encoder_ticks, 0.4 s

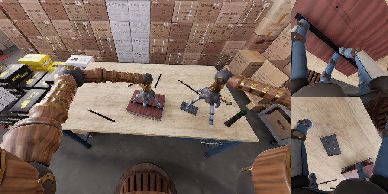R joints 76 86 -102 115 81 -81 -49, 568 -431 169, 0 0 -100, 0 100 0, 195, tips 0 -110 179, 146 0 158, 0 109 179, -146 0 158. L joints 20 83 -109 92 82 -71 -122, 660 -10 75, 0 0 -100, 96 -27 0, 2, tips 0 11 179, 116 0 177, 0 -11 178, -115 0 177. Torso joints 349. Base. Head 0 50. Camera 114 -3 828, 64 0 -77, 0 -100 0
2911,3023,889,3361,2968,1125,1487,195,0,-110,179,146,0,158,0,109,179,-146,0,158,2275,2993,808,3090,2979,1238,665,2,0,11,179,116,0,177,0,-11,178,-115,0,177,349,0,0,2048,2048,2618

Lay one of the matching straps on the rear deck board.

2911,3023,889,3361,2968,1125,1488,195,0,-110,179,145,0,158,0,109,179,-145,0,158,2274,2991,807,3089,2977,1239,664,0,0,1,173,116,0,177,0,4,169,-116,0,177,349,0,0,2048,2047,2619
